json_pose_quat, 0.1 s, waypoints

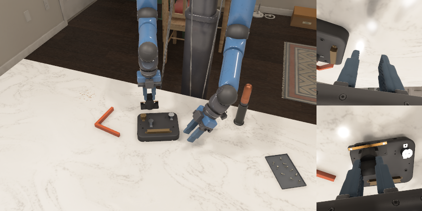R 398 -55 897, 0 0 -100, -50 87 0, 24. L 487 166 840, 37 -45 -81, 77 64 0, 36. Base. Camera 1206 360 1674, -67 -31 -68, -42 91 0
{"right": {"position": [0.398, -0.055, 0.897], "rotation": [0.002, 0.259, -0.966, 0.002], "gripper": 0.024}, "left": {"position": [0.487, 0.166, 0.840], "rotation": [0.279, 0.405, 0.861, -0.131], "gripper": 0.036}, "base": [0.000, 0.000, 0.000]}

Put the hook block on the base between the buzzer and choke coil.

{"right": {"position": [0.404, -0.020, 0.891], "rotation": [0.000, 0.244, -0.970, -0.003], "gripper": 0.000}, "left": {"position": [0.488, 0.165, 0.841], "rotation": [0.277, 0.405, 0.861, -0.133], "gripper": 0.035}, "base": [0.000, 0.001, -0.001]}
